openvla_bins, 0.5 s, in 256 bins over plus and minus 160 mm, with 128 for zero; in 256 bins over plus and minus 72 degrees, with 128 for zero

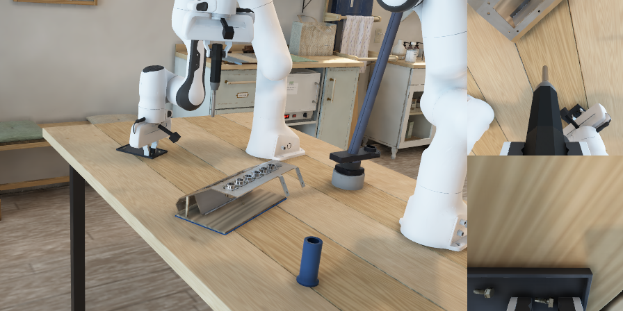R -283 -16 1833, -9 95 30, -41 24 -88, 19. L -47 -289 1519, -8 95 31, -95 2 -31, 28. Camera 595, 8 -95 -31

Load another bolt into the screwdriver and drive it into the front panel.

129 117 125 130 105 121 50 128 128 128 128 128 128 0
